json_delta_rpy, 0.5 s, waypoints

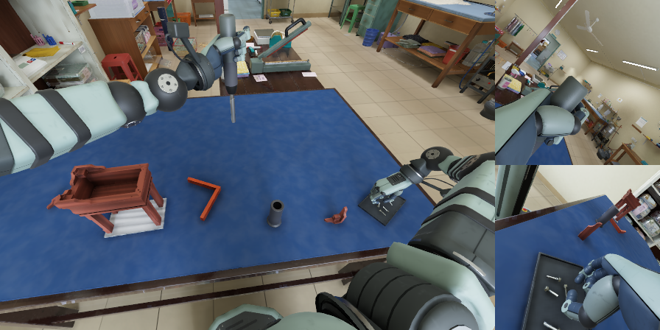R 279 -580 779, -9 3 -99, 30 95 0, 6, tips 15 26 90, 15 53 92, 6 36 62, -8 34 55. L 528 -218 1233, -24 -96 12, -97 23 -7, 0, tips 29 -55 85, 17 -30 60, 4 -30 59, -8 -26 55. Base. Head -23 48. Camera 127 -34 1361, 62 -26 -75, -38 -92 0

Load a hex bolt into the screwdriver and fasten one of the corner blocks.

{"right": {"position": {"x": -1.1, "y": -0.4, "z": -18.7}, "rotation": {"roll": -0.4, "pitch": 0.2, "yaw": -0.7}, "thumb": {"thumb_x": 0.0, "thumb_y": -0.2, "thumb_z": 0.1}, "index": {"index_x": -0.2, "index_y": -0.5, "index_z": 0.3}, "middle": {"middle_x": 0.0, "middle_y": 0.1, "middle_z": -0.7}, "ring": {"ring_x": 0.0, "ring_y": 0.0, "ring_z": 0.1}}, "left": {"position": {"x": -0.2, "y": 0.2, "z": 0.5}, "rotation": {"roll": 0.3, "pitch": -0.1, "yaw": 0.0}, "thumb": {"thumb_x": -1.0, "thumb_y": -6.0, "thumb_z": -3.0}, "index": {"index_x": 1.1, "index_y": -6.0, "index_z": -16.0}, "middle": {"middle_x": 1.1, "middle_y": -8.0, "middle_z": -14.0}, "ring": {"ring_x": -0.6, "ring_y": -11.0, "ring_z": -12.0}}, "base": {"forward": -0.2, "left": 0.1, "turn_left": 0.0}, "head": {"pan": 0.1, "tilt": 0.0}}
